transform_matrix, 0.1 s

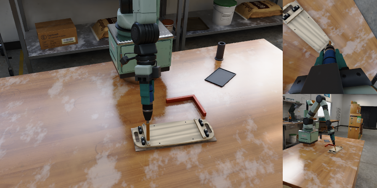R 433 -104 939, 36 -6 -93, 74 -59 33, 36. Camera 1178 -361 1541, -77 24 -59, 30 95 0
matrix: 0.572 0.736 0.362 0.433 0.803 -0.593 -0.063 -0.104 0.169 0.327 -0.930 0.939; gripper: 0.036

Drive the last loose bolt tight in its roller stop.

matrix: 0.580 0.751 0.315 0.431 0.800 -0.598 -0.048 -0.104 0.153 0.280 -0.948 0.948; gripper: 0.027
